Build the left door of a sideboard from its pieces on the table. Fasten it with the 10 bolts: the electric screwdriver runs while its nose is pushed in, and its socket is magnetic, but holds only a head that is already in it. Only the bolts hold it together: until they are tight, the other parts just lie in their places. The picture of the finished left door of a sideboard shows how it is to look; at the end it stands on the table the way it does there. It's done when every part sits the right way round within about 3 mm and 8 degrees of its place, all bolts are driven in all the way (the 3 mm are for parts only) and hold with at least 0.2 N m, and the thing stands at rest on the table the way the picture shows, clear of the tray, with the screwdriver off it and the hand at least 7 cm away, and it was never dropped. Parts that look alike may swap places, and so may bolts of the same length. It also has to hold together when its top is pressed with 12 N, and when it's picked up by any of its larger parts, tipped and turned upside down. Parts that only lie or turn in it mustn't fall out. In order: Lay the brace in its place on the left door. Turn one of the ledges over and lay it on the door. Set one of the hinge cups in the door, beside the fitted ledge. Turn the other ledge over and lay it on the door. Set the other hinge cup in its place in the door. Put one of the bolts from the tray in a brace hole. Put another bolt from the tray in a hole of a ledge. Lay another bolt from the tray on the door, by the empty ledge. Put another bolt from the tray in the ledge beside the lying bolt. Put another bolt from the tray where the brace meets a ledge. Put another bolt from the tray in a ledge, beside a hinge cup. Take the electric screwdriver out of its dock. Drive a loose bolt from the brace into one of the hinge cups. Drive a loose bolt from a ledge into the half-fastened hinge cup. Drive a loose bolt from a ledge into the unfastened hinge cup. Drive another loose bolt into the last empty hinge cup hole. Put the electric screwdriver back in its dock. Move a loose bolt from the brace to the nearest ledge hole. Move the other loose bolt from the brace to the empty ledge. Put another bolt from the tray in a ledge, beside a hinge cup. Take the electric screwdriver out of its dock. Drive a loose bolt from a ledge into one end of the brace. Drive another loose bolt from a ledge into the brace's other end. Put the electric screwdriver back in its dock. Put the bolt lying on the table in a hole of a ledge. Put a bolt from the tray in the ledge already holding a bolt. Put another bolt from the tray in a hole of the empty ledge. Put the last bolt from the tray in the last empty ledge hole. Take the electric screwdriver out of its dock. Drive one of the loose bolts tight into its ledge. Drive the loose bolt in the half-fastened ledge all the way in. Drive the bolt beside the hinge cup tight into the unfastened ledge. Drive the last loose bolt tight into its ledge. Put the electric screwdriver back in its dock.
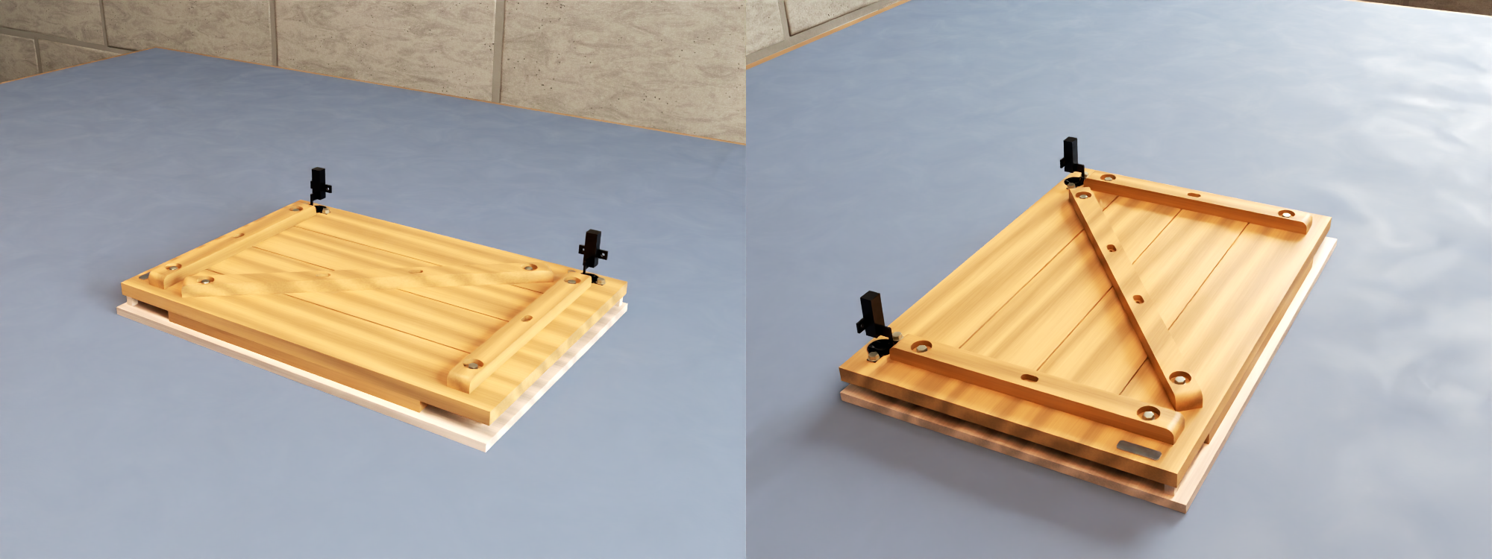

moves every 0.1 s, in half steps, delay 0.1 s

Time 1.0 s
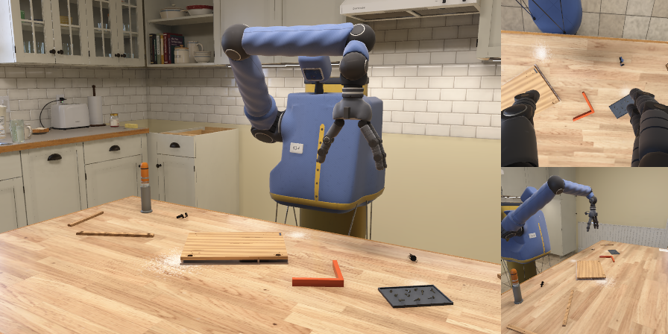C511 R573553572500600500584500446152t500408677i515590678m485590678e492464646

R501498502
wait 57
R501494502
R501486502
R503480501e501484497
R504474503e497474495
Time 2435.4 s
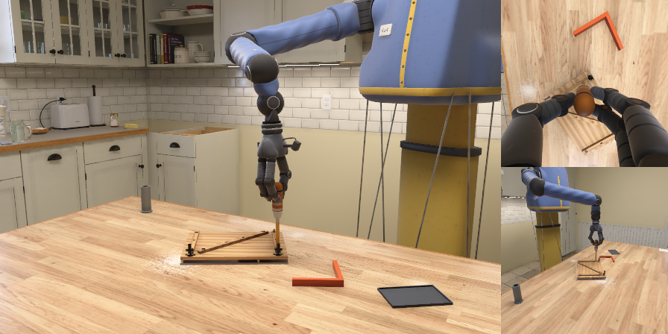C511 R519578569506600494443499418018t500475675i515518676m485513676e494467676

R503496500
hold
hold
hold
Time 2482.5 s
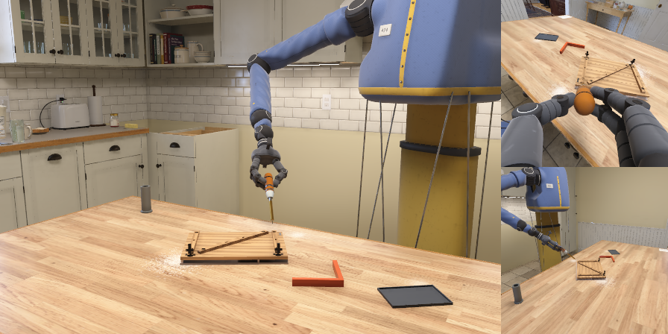C511 R517587648503556417401493491018t500475675i515519677m485513676e514478810

hold
hold
hold
hold
hold
hold
Rm500495498
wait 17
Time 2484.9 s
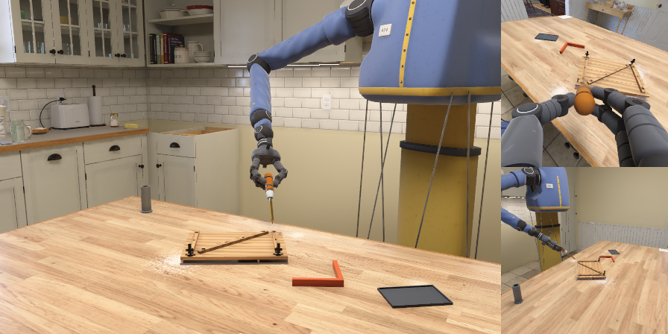C511 R517587648503556417401493491018t500475675i515519677m485513676e514478810

R502492494503498502500
R503484487508494509500
R506476474515486517500
R507468462523478523500
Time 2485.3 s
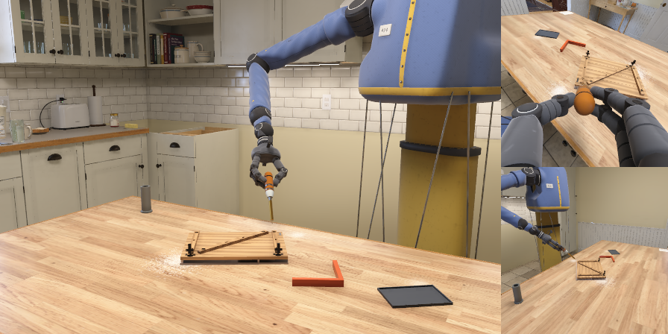C511 R517586646503560420401489488018t500475675i515519677m485513676e513477809

R506460448529472528500
R503454438535466530500e449504416
R505452433535460530500e447514394
R507458434536458529500
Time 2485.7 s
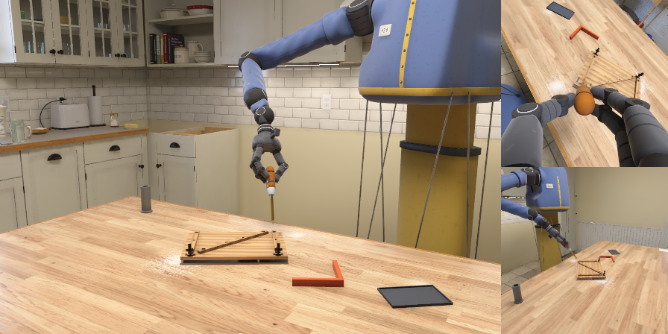C511 R518578635505577436411475462018t500475675i515518677m485513676e504477796

R508462435536458526500i500475488
R507468437535458520500
R505476445530462516500
R504482457523472513500
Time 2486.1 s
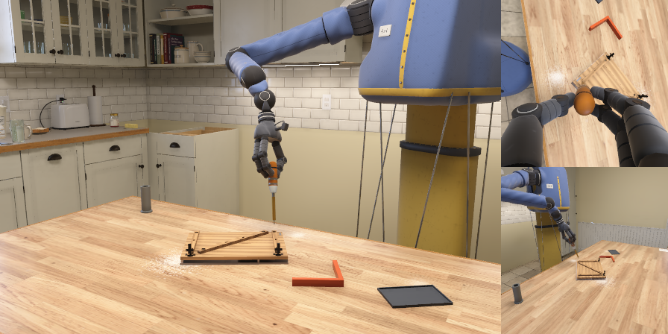C511 R519573624507589456430473434018t500475675i515518677m485513676e490474765

R504494473515484507500
R502508484508492503500
R503514492
R502508497
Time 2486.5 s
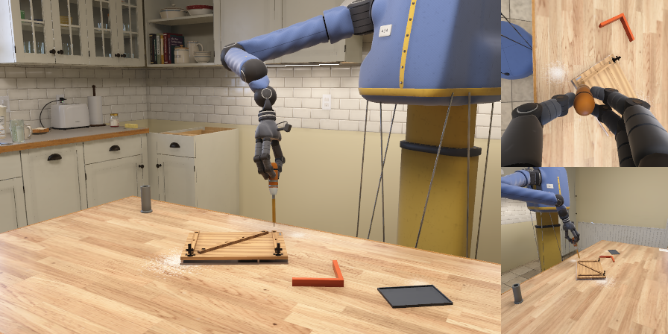C511 R518573617507594467442477422018t500475675i515518677m485513676e486471748

hold
hold
hold
R504496498
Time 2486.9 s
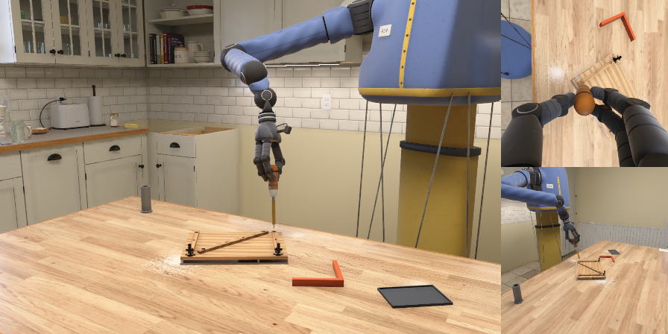C511 R518574617507594467442477421018t500475675i515518676m485513676e486472747

hold
hold
hold
hold
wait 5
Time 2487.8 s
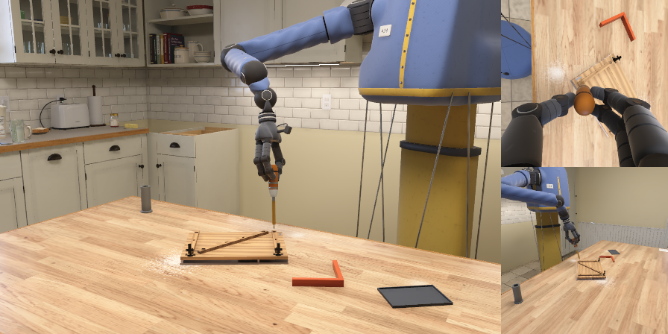C511 R519574617507594467442477422018t500475675i515518676m485513676e486472747

hold
hold
hold
hold
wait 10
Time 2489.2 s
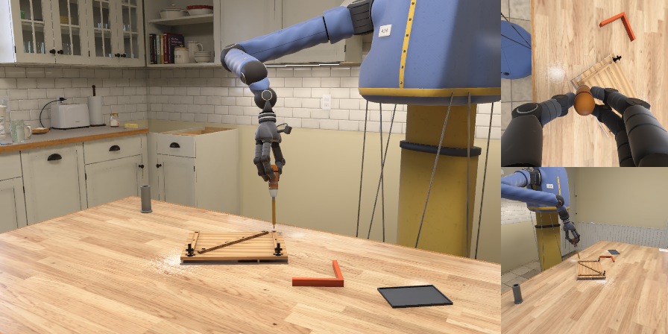C511 R519574617507594467442477422018t500475675i515518676m485513676e486472747

hold
hold
hold
hold
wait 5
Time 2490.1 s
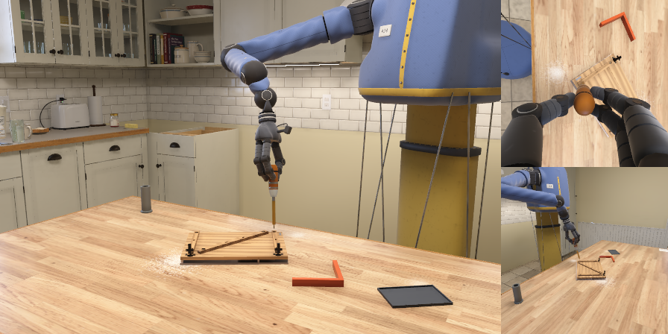C511 R519574617507594467442477422018t500475675i515518676m485513676e486472747

hold
hold
hold
hold
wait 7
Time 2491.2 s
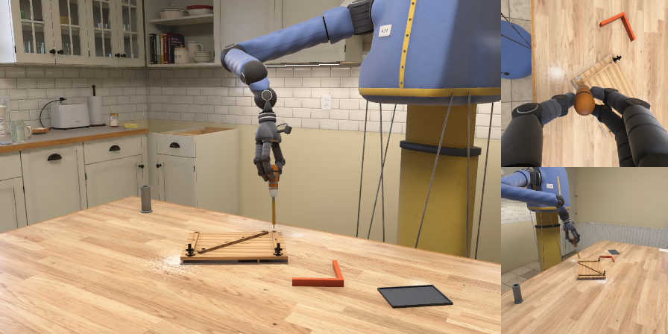C511 R519574617507594467442477422018t500475675i515518676m485513676e486472747

hold
hold
hold
hold
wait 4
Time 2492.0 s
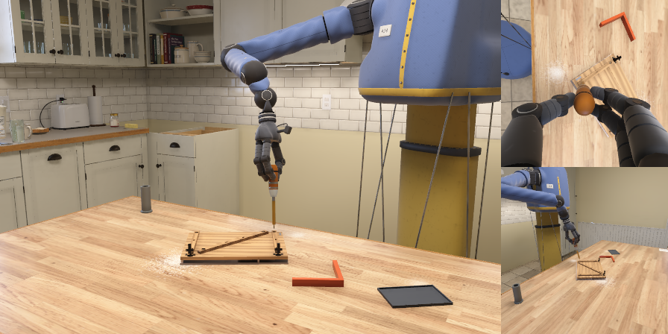C511 R519574617507594467442477422018t500475675i515518676m485513676e486472747

hold
hold
hold
hold
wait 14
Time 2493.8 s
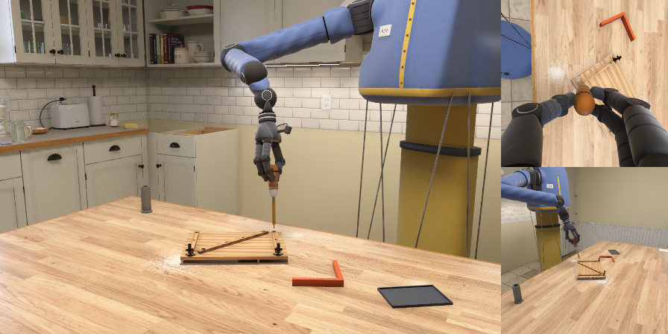C511 R519574617507594467442477422018t500475675i515518676m485513676e486472747

hold
hold
hold
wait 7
R503500500
